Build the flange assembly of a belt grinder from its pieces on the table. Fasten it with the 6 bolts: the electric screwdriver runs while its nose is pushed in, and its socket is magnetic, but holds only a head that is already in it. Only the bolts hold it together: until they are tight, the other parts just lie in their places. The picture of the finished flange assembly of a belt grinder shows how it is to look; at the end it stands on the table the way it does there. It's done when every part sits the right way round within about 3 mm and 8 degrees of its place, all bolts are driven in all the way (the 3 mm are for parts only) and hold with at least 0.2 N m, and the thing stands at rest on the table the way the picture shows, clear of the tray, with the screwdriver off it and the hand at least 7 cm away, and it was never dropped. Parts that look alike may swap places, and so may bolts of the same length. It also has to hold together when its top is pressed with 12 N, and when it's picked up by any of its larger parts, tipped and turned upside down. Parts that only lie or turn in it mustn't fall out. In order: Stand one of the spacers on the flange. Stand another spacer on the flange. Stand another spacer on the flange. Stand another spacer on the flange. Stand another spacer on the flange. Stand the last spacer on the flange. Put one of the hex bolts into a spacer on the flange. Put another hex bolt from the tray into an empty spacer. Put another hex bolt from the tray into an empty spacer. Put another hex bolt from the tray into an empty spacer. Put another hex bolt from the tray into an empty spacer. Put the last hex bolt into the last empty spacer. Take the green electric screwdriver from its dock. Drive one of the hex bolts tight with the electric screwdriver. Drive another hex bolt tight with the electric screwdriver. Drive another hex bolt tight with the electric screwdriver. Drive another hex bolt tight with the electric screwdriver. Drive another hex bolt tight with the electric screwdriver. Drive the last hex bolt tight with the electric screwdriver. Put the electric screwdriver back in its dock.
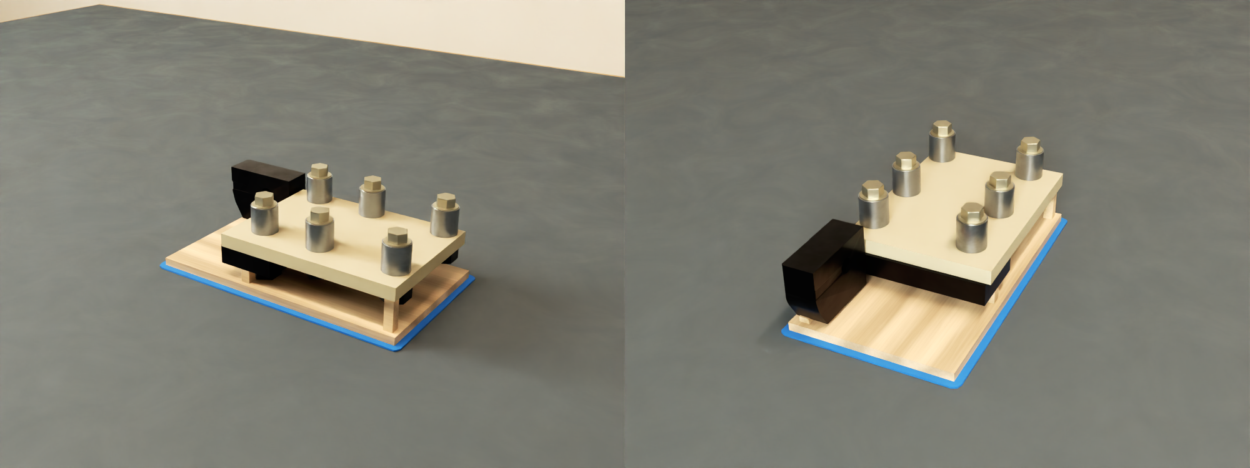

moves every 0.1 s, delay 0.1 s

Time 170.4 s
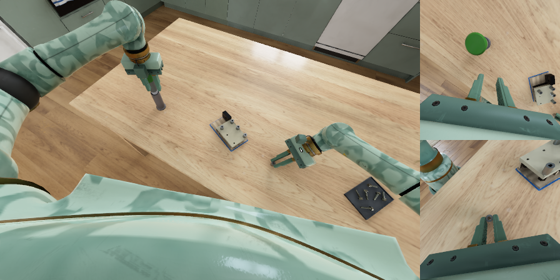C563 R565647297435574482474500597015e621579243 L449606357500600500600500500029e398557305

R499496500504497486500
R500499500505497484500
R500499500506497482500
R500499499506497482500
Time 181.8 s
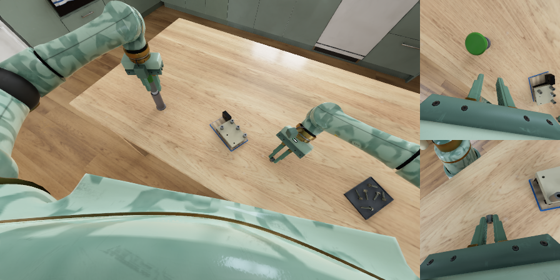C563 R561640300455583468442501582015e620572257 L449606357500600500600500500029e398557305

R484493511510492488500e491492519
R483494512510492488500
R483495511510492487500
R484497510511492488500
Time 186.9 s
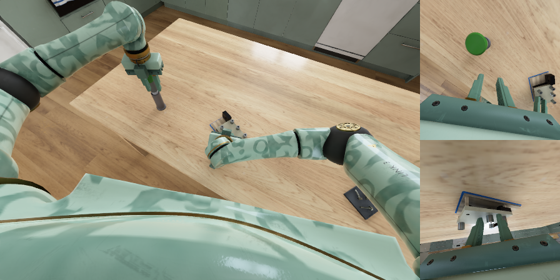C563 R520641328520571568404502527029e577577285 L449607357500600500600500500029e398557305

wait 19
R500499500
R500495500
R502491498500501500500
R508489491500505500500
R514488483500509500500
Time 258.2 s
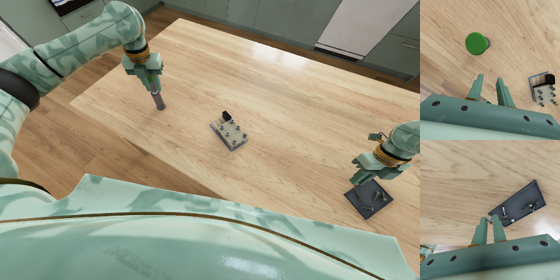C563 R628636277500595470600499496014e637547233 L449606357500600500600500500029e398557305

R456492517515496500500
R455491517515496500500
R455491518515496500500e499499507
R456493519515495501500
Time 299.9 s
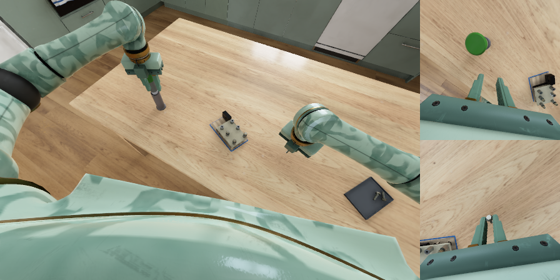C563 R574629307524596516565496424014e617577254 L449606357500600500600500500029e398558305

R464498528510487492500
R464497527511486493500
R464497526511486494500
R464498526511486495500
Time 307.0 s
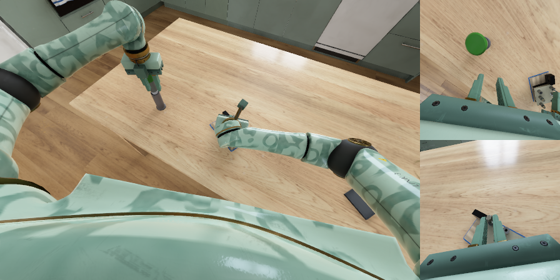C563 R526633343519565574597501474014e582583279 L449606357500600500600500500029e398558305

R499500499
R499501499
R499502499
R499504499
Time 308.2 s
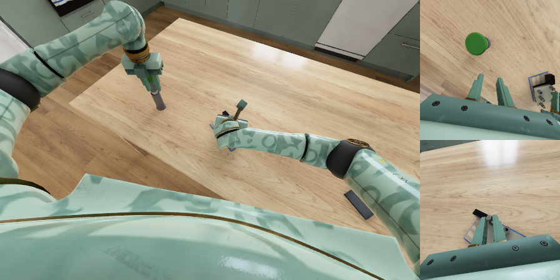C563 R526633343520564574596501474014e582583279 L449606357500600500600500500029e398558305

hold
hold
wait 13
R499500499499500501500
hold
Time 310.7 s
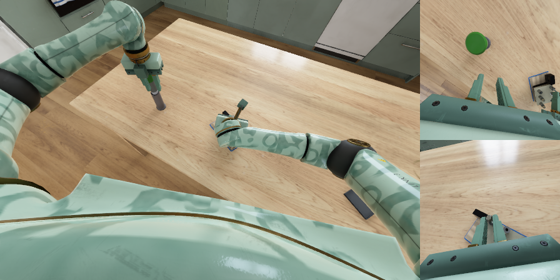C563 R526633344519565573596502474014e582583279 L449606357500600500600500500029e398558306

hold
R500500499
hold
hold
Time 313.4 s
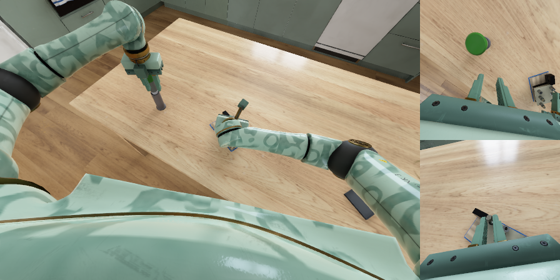C563 R526633343518566573596502474014e583583278 L449606357500600500600500500029e398558305

R500505499
R500500500500500500500
R500500499499500500500
R500500499
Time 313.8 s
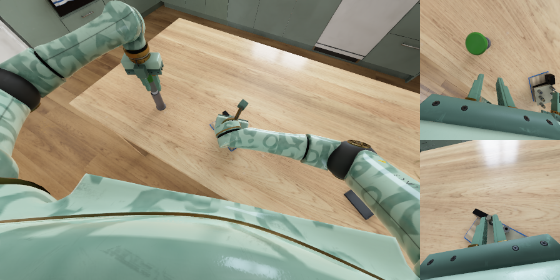C563 R526633343519566573596502474014e582584278 L449606357500600500600500500029e398558305

hold
hold
hold
hold
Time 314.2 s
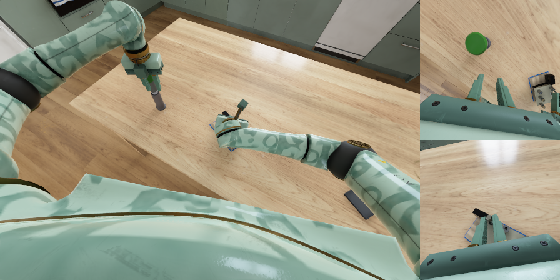C563 R526633343519566573596502474014e582584278 L449606357500600500600500500029e398558305

hold
hold
hold
hold
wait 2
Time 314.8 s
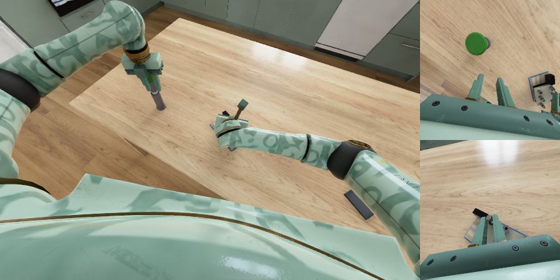C563 R526633343519566573596502474014e582584278 L449606357500600500600500500029e398558305

hold
hold
hold
hold
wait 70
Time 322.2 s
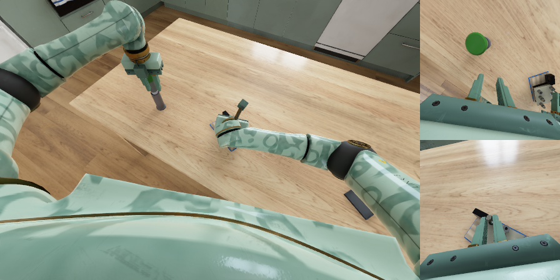C563 R526633343519566573596502474014e582584278 L449606357500600500600500500029e398558305

hold
hold
hold
hold
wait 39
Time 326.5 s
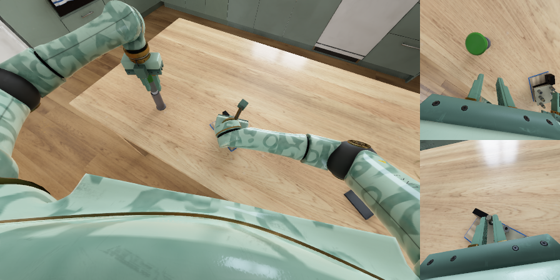C563 R526633343519566573596502474014e582584278 L449606357500600500600500500029e398558305

hold
hold
hold
hold
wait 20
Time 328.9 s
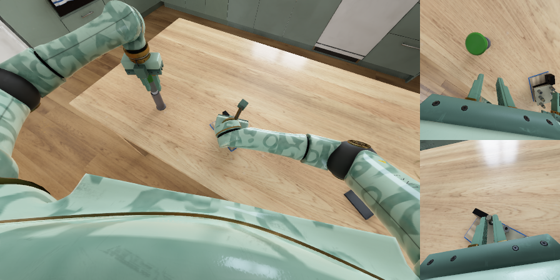C563 R526633343519566573596502474014e582584278 L449606357500600500600500500029e398558305

hold
hold
hold
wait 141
R500500499499500501500
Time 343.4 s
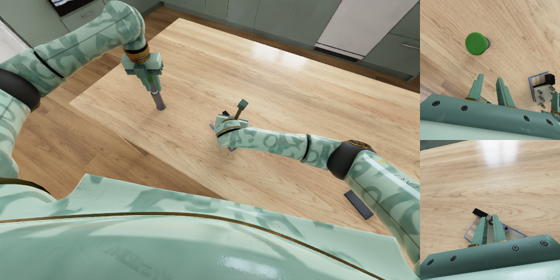C563 R526633343519566573596502474014e582584278 L449606357500600500600500500029e398558305

hold
R500500500
R500500501
hold
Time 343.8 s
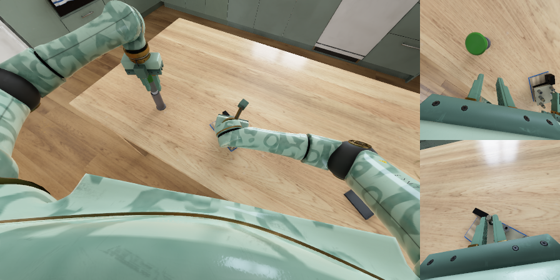C563 R526633343518567572596502474014e583584278 L449606357500600500600500500029e398558305

hold
hold
R500499500
hold
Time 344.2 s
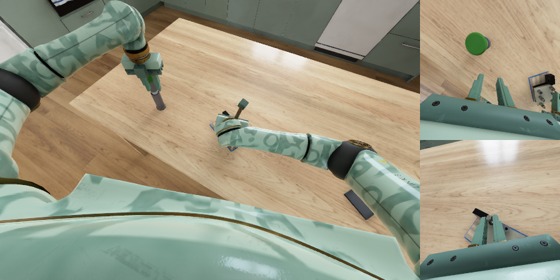C563 R526633343518567572596502474014e583584278 L449606357500600500600500500029e398558305

hold
hold
hold
hold
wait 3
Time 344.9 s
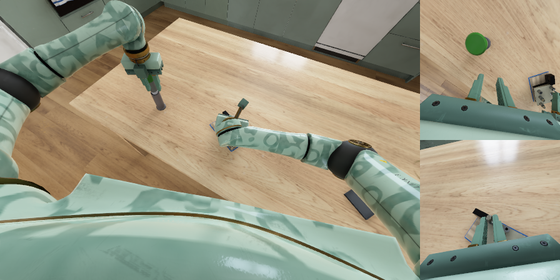C563 R526633343518567572596503474014e583584278 L449606357500600500600500500029e398558305

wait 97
R500500500
hold
R500501500
R500503500
R500505499
R500500500
hold
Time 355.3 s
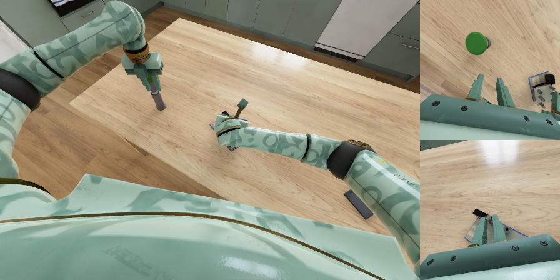C563 R526633343518566573596503474014e582584278 L449606357500600500600500500029e398558305

hold
R500500499
hold
hold
hold
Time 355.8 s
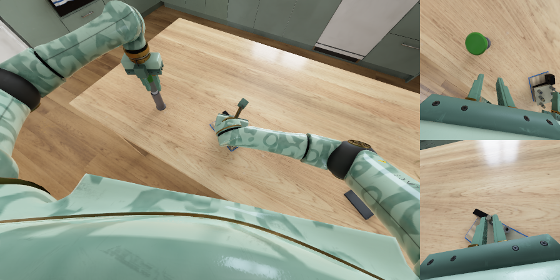C563 R526633343518567572596503474014e582584278 L449606357500600500600500500029e398558305

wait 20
R500500499
R500499499
hold
R501498500
R501499500
R501500500
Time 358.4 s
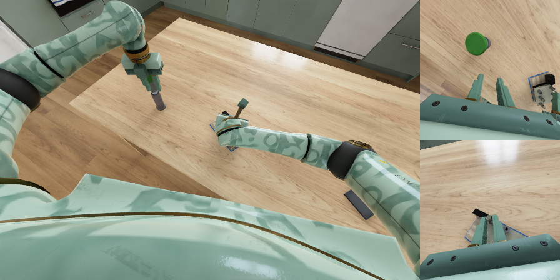C563 R526632343518567572596502474014e583584278 L449606357500600500600500500029e398558305

R500502500
R500502499
R500504498
R501506499
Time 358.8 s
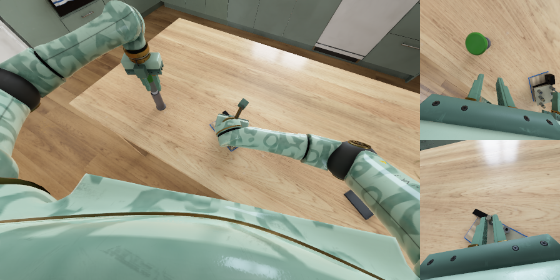C563 R526633343518566573596503474014e583584278 L449606357500600500600500500029e398558305

R500500499
hold
hold
hold
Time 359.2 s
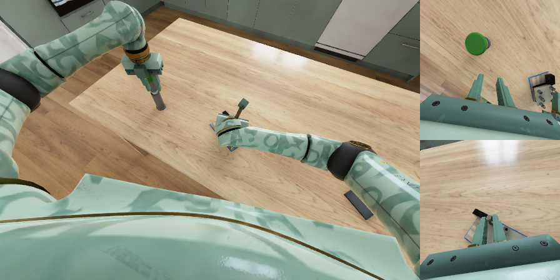C563 R526633343518567572596503474014e583584278 L449606357500600500600500500029e398558305

hold
hold
hold
hold
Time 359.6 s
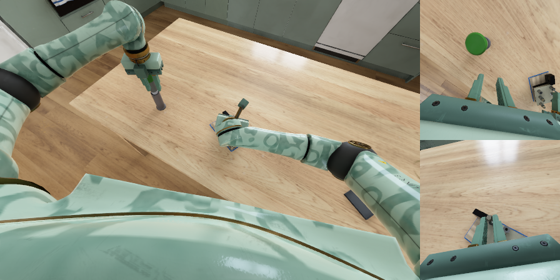C563 R526633343518567572596503474014e583584278 L449606357500600500600500500029e398558305

hold
hold
hold
hold
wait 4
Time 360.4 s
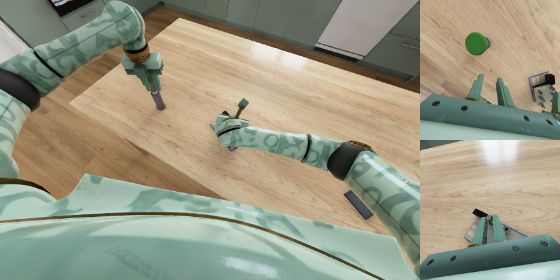C563 R526633343518567572596503474014e583584278 L449606357500600500600500500029e398558305

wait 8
R501499500
hold
R500498500
R500499499
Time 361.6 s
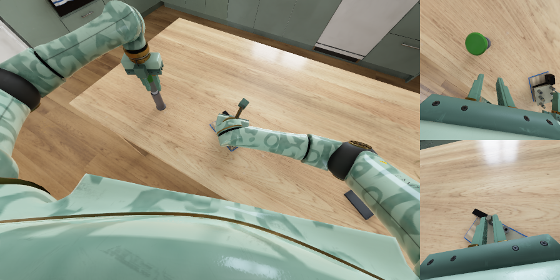C563 R526633343518567572596502474014e583584278 L449606357500600500600500500029e398557305

hold
R501501499
R500503499
R500504500
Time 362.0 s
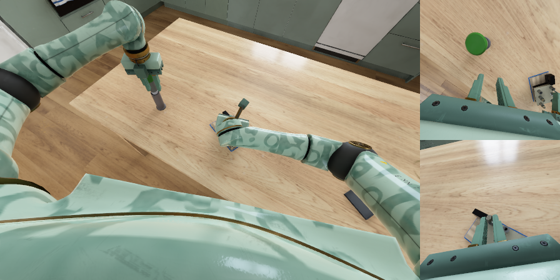C563 R526633343518567572596503474014e583584278 L449606357500600500600500500029e398557305

R500500500
hold
R500500500
hold
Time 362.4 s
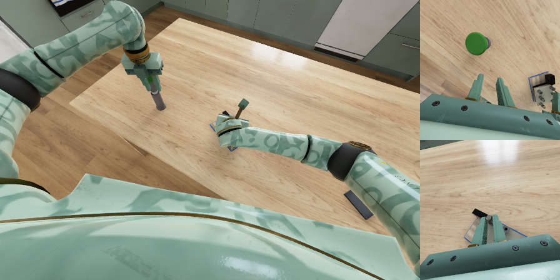C563 R526633343518567572596503474014e583584277 L449606357500600500600500500029e398558305

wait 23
R500499499
hold
R500499500
hold
R499499501
R499500500
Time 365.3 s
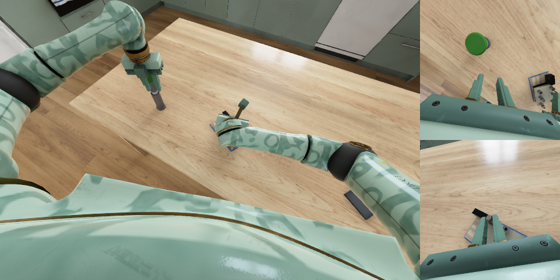C563 R526633343518567572596502474014e583584277 L449606357500600500600500500029e398558305

R500503499
R500505499
R500499500
R500500499
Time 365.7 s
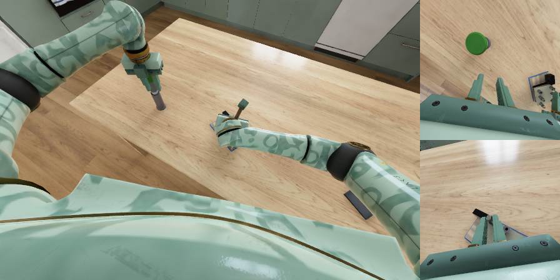C563 R526633343518566573596503474014e582585278 L449606357500600500600500500029e398558305

hold
hold
hold
R500500500
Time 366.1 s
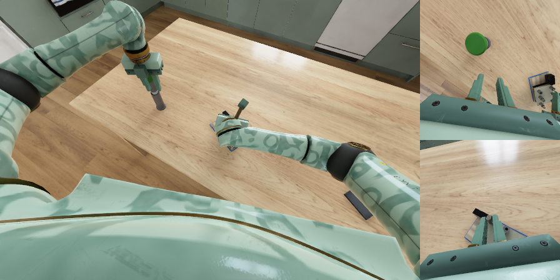C563 R526633343518567572596503474014e582585277 L449606357500600500600500500029e398558305

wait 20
R500499499
hold
R501498500
hold
hold
R500500500
R499502500
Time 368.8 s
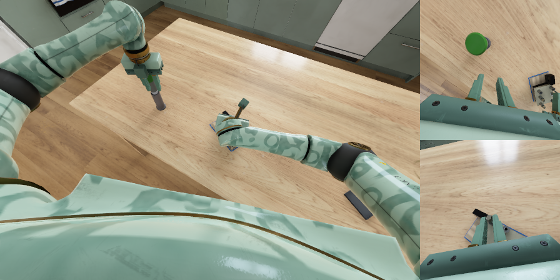C563 R526632343518567572596503474014e583585277 L449606357500600500600500500029e398558305

R499503500
R500503499
R500500500500500500500
hold
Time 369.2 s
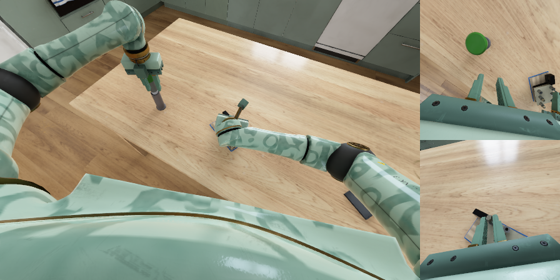C563 R526633343518566573596503474014e582585277 L449606357500600500600500500029e398558305

R500500499
hold
hold
hold
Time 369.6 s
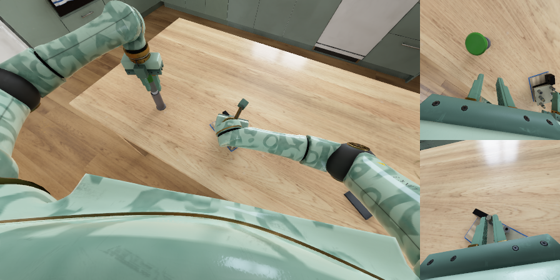C563 R526633343518566573596502474014e582585277 L449606357500600500600500500029e398558305

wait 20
R500499500499500500500
hold
hold
hold
hold
R500500500
R500502500
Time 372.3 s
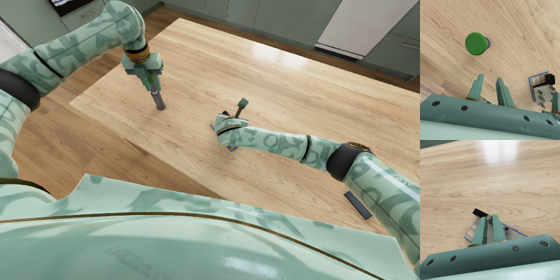C563 R526633343518567572596502473014e582585277 L449606357500600500600500500029e398558305

R500504499
R501506499
R500500500
hold
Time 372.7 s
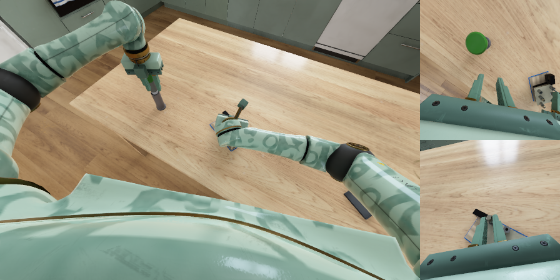C563 R526633344518566573596502474014e582585277 L449606357500600500600500500029e398558306

R500500500
hold
hold
hold
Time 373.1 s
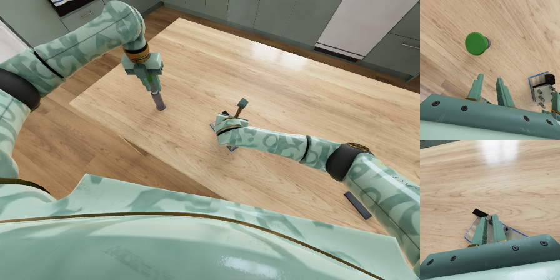C563 R526633343518567572596502473014e582585277 L449606357500600500600500500029e398558305

hold
hold
hold
hold
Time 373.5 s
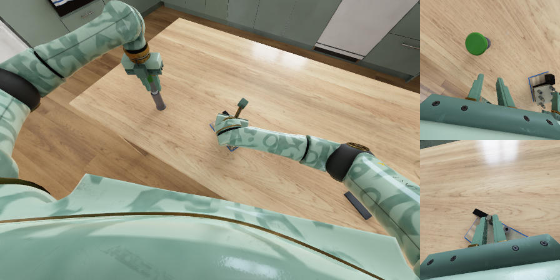C563 R526633343518567572596502473014e582585277 L449606357500600500600500500029e398558305

hold
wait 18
R500499499
R500498498
hold
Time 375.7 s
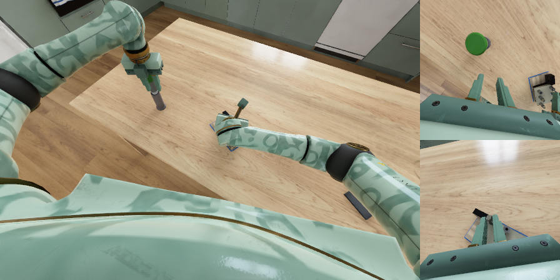C563 R526633343518567572596502474014e582585277 L449606357500600500600500500029e398558305

R501498500
R501499500
hold
R500502500
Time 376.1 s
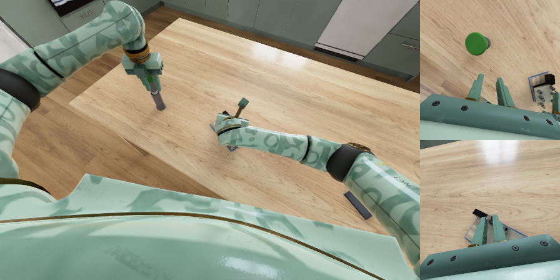C563 R526632343518567572596502474014e582585277 L449606357500600500600500500029e398558305

R500504500
R500505500
R500500500
hold
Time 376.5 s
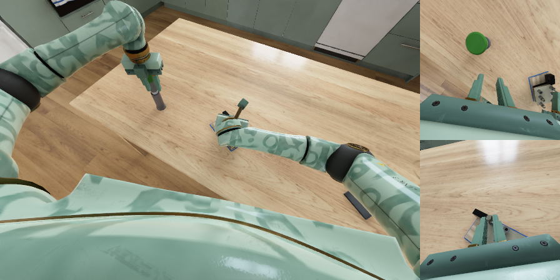C563 R526633343518566573596502473014e582585277 L449606357500600500600500500029e398558306

R500500500
hold
hold
hold
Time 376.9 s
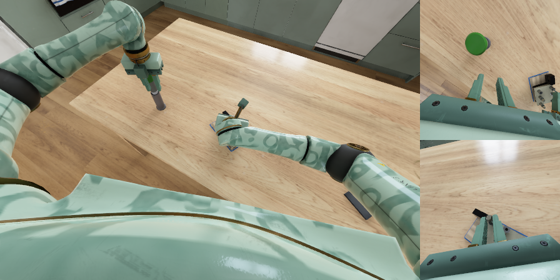C563 R526633343518567572596502473014e582585277 L449606357500600500600500500029e398558305

hold
hold
hold
hold
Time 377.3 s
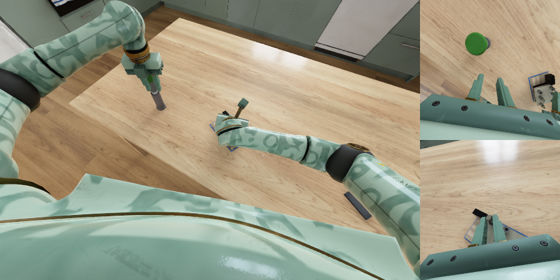C563 R526633343518567572596502473014e582585277 L449606357500600500600500500029e398558305

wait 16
R500499499
hold
R500499499
R500499499
